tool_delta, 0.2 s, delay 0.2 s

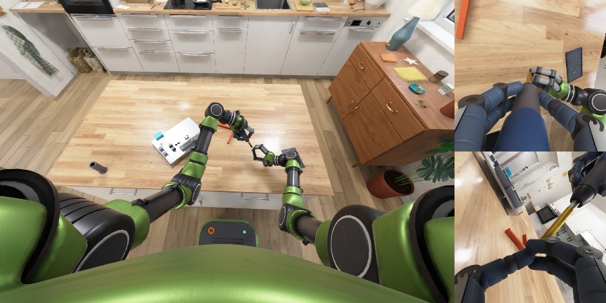R 151 789 470, -83 -1 56, 24 -91 33, 0, tips 0 -4 129, 12 4 130, -12 3 131. L 100 667 475, 42 91 1, 90 -42 -12, 19, tips 0 17 144, 12 -18 146, -12 -20 147. Base. Camera 876, 0 87 50, 100 0 0

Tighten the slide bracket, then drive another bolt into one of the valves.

R500500500t500503498i500497498m500497498 L500500512500500496485t500472486i500523491m500527489 B500500500
